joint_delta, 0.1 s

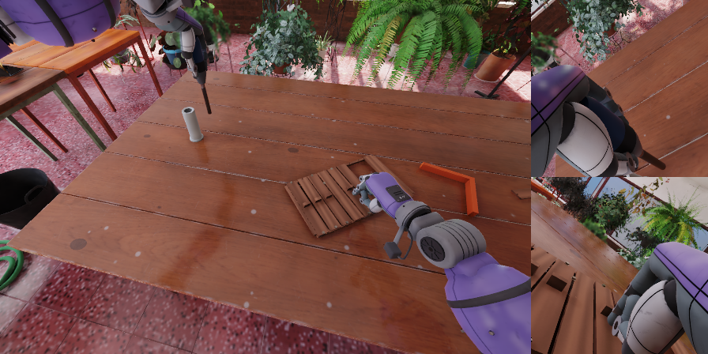R joints 37 40 -23 110 38 -26 1, 551 -147 27, 48 27 -84, 73 42 54, 0, tips 21 44 81, 17 47 124, 7 44 75, -10 40 66. L joints 130 50 -89 75 76 -66 30, 673 302 251, 0 0 -100, -100 -3 0, 27, tips 16 -27 124, 22 -69 125, 4 -69 124, -13 -65 122. Torso joints 364. Base. Head 13 50. Camera 181 17 479, 63 14 -77, 22 -97 0

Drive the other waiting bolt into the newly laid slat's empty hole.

R499500500500500500500500t500500500i500501501m500500499r500500500 L493496493561510520496485t502470488i498518495m500508498r500500500 E499500
